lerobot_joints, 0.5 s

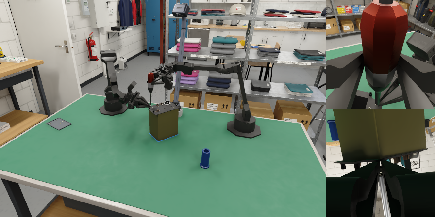R joints 36 1 124 92 57 63, 291 -94 957, -11 95 -29, -99 -9 8, 2. L joints 83 19 71 -70 54 -101, 288 -78 1097, 83 -49 -28, -50 -87 2, 33. Camera 1341 318 1507, -85 -26 -45, -29 96 0
{"right_j1.pos": 35.6, "right_j2.pos": 1.2, "right_j3.pos": 123.8, "right_j4.pos": 92.4, "right_j5.pos": 56.9, "right_j6.pos": 63.3, "right_grip.pos": 3, "left_j1.pos": 82.5, "left_j2.pos": 18.7, "left_j3.pos": 71.1, "left_j4.pos": -69.7, "left_j5.pos": 53.9, "left_j6.pos": -101.1, "left_grip.pos": 50}

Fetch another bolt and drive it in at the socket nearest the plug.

{"right_j1.pos": 35.6, "right_j2.pos": 1.2, "right_j3.pos": 123.8, "right_j4.pos": 92.4, "right_j5.pos": 56.9, "right_j6.pos": 63.3, "right_grip.pos": 0, "left_j1.pos": 82.7, "left_j2.pos": 17.7, "left_j3.pos": 73.9, "left_j4.pos": -72.4, "left_j5.pos": 52.9, "left_j6.pos": -97.7, "left_grip.pos": 34}
